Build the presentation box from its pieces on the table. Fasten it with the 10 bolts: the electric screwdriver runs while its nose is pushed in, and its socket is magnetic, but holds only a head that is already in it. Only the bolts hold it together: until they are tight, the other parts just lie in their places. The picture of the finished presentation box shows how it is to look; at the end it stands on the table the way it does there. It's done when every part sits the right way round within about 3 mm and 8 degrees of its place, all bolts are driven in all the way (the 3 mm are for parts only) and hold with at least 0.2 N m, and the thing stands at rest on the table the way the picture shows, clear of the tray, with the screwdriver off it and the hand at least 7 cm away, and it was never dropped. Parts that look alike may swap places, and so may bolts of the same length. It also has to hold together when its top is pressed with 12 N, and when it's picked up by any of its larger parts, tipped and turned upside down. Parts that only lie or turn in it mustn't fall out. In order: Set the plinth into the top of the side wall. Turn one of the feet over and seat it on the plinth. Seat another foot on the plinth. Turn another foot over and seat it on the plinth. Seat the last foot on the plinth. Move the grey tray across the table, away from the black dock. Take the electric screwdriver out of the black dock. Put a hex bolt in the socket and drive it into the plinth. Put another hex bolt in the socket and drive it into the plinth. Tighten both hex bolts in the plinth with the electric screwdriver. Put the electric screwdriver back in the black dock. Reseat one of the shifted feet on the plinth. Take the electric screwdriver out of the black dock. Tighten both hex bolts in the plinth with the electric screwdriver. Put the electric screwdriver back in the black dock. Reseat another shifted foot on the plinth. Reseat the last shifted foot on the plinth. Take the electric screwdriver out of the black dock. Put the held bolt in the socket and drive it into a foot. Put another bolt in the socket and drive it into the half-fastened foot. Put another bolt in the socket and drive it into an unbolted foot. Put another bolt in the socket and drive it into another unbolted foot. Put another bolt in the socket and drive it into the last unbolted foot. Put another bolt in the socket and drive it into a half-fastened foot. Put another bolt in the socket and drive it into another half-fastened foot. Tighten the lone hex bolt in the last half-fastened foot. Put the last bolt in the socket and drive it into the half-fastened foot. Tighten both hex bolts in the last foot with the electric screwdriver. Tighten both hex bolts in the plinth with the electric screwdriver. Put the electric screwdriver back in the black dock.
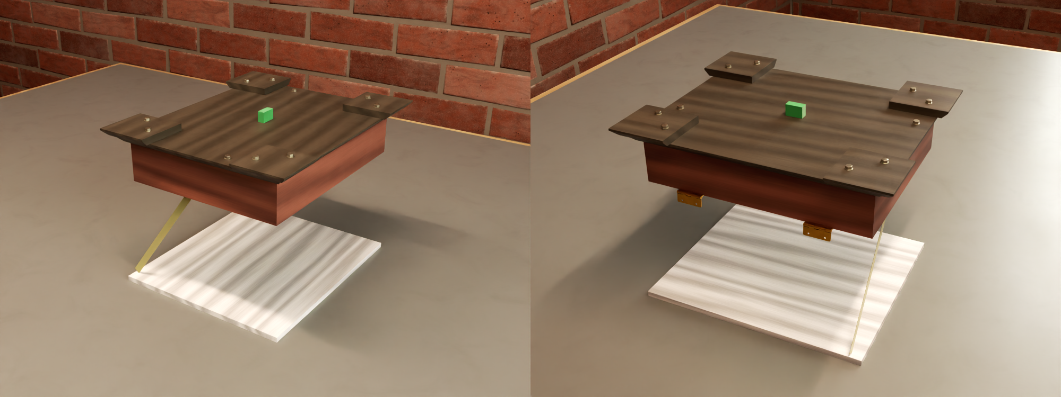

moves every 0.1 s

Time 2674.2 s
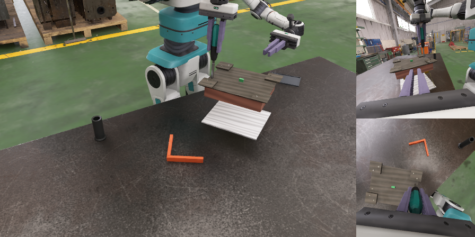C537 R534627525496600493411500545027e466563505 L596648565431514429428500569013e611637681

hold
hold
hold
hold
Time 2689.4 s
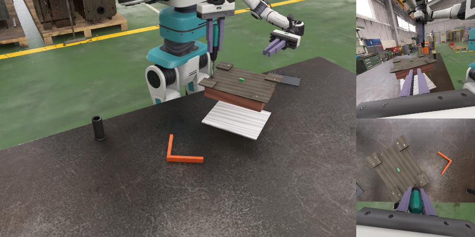C537 R534627525503600493407500464027e462566504 L596648565431514429428500569013e611637681

R500501500500514500500e501496501
R500501499500528500500
R500501500500535500500
R499501500500536499500
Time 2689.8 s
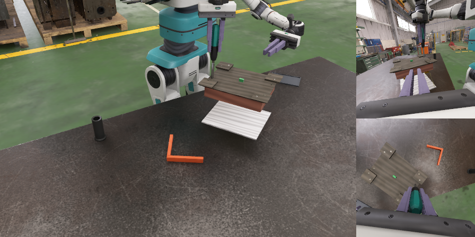C537 R534627525500600492400500505027e464565504 L596648565431514429428500569013e611637682

R499501500500536499500e505494501
R500502500500535500500
R501502500499523500500
hold
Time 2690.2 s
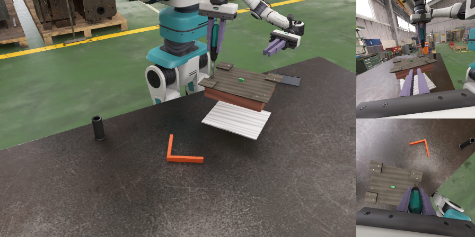C537 R534627525496600492410500544027e466563505 L596648565431514429428500569013e611637681

R500501500500501499500
hold
hold
hold
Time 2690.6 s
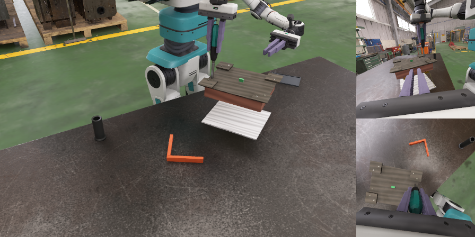C537 R534627525497600493410500545027e466563505 L596648565431514429428500569013e611637681

R500500500
R500499500
hold
hold
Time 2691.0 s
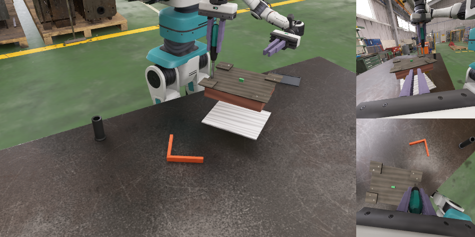C537 R534627525497600493410500544027e465563505 L596648565431514429428500569013e611637681

hold
hold
hold
hold
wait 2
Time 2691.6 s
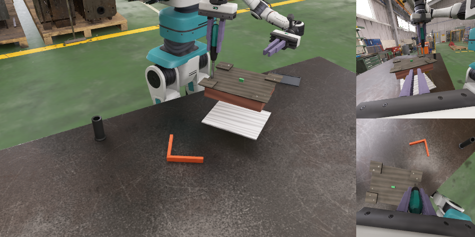C537 R534627525497600493410500544027e465563505 L596648565431514429428500569013e611637681

hold
hold
R500498500
R500496500500499500500
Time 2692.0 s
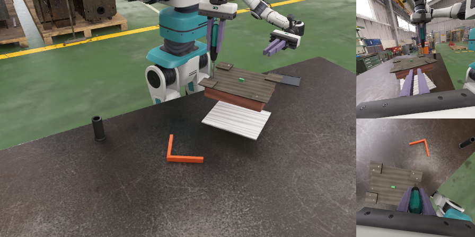C537 R534627525497600493410500544027e465563505 L596648565431514429428500569013e611637681

R500494500500496500500
R501494500500488501500
R500498500501474502500
R500500500502462503500
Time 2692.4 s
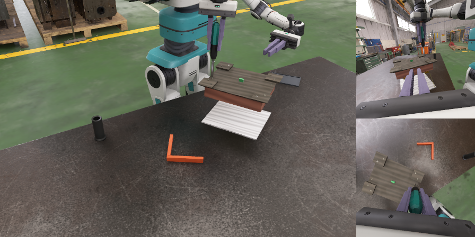C537 R534625525497600493401498516027e466563505 L596648565431514429428500569013e611637681

R500499500502456504500e502502499
R500499501502454504500
R500499501502453503500
R500499501503453503500
